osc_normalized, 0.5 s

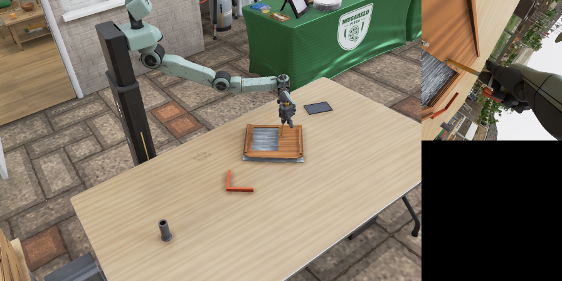R 496 -590 177, -93 -32 -17, 34 -94 -11, 0, tips 80 114 95, 28 39 86, 7 37 71, -15 37 63. Base. Camera -449 -1860 1331, 31 71 -63, 88 -47 -10

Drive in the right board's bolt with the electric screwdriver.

[0.005, 0.003, 0.005, 0.000, 0.000, 0.000, 0.99, 0.000, 0.000, 0.000, 0.000, 0.000, 0.000, 0.000, 0.000, 0.000, 0.000, 0.000, 0.000, 0.000, 0.000, 0.000]
